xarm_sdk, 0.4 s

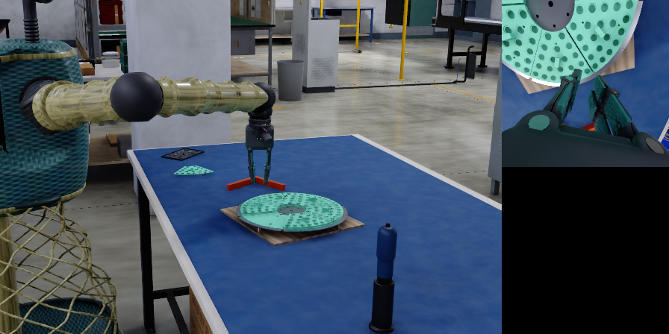R 632 -444 94, 0 0 -100, -93 38 0, 24. Base. Camera -30 -2163 646, 33 90 -27, 94 -35 0
arm.set_servo_cartesian([631.5, -444.3, 94.3, 179.8, -0.1, -112.2])
arm.set_gripper_position(182)
base.move(0.0, 0.0, 0.0)

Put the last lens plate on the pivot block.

arm.set_servo_cartesian([612.0, -350.2, 95.9, 179.5, 0.3, -112.6])
